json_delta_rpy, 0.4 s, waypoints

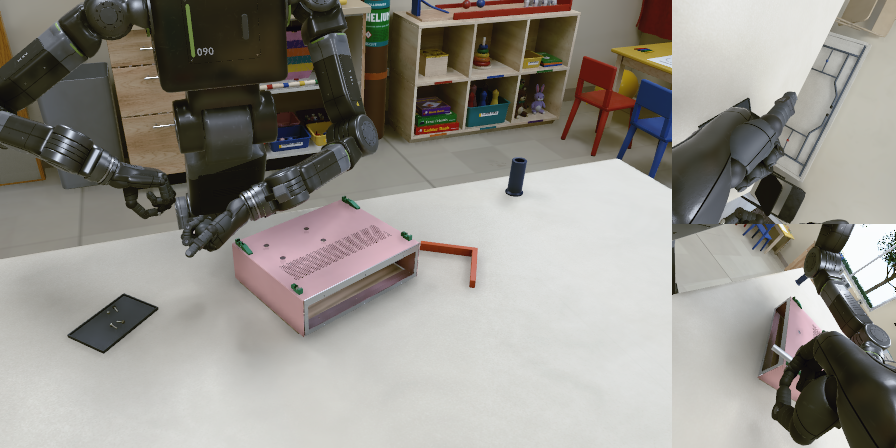R 286 -191 173, 15 23 -96, -25 95 19, 0, tips 18 39 106, 19 52 108, 6 44 70, -10 41 63, -22 40 56. L 424 -175 236, -18 -93 31, -46 36 81, 0, tips 66 -95 80, 22 -42 78, 5 -35 71, -11 -33 69, -29 -46 76. Base. Camera 1390 -193 792, -81 27 -52, 32 95 0

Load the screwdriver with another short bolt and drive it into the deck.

{"right": {"position": {"x": -0.1, "y": 1.3, "z": -5.7}, "rotation": {"roll": -0.2, "pitch": 0.1, "yaw": -1.3}, "thumb": {"thumb_x": 0.1, "thumb_y": 0.9, "thumb_z": -0.4}, "index": {"index_x": 0.1, "index_y": -1.7, "index_z": -0.9}, "middle": {"middle_x": -0.1, "middle_y": 0.1, "middle_z": 0.2}, "ring": {"ring_x": 0.0, "ring_y": 0.0, "ring_z": 0.1}, "little": {"little_x": 0.4, "little_y": 0.0, "little_z": -0.7}}, "left": {"position": {"x": 52.2, "y": 33.9, "z": 45.1}, "rotation": {"roll": -9.5, "pitch": 9.2, "yaw": 9.7}, "thumb": {"thumb_x": -1.7, "thumb_y": -1.0, "thumb_z": 0.0}, "index": {"index_x": 0.2, "index_y": -0.5, "index_z": -3.7}, "middle": {"middle_x": 0.0, "middle_y": -2.4, "middle_z": -3.5}, "ring": {"ring_x": -0.3, "ring_y": -1.7, "ring_z": -3.3}, "little": {"little_x": -0.1, "little_y": 0.2, "little_z": -1.3}}, "base": {"forward": 0.0, "left": -0.1, "turn_left": 0.0}}
